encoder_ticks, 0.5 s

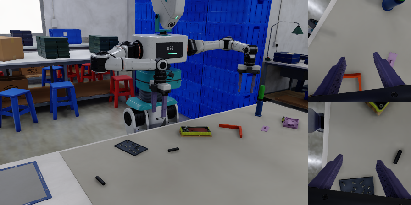R joints 83 56 -91 132 -97 88 -14, 330 -201 917, 0 0 -100, 100 0 0, 78. L joints 118 82 -119 107 -86 88 -21, 389 437 966, 0 -2 -100, 71 71 -1, 64. Torso joints 388. Base. Camera 1413 -984 1401, -78 54 -31, 56 83 3
2996,2682,1013,3549,941,3046,1891,78,3392,2982,699,3269,1070,3048,1811,64,388,0,0,2048

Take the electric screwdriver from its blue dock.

2996,2682,1013,3549,941,3047,1891,78,3400,3014,763,3046,1053,3139,1235,64,389,0,0,2048
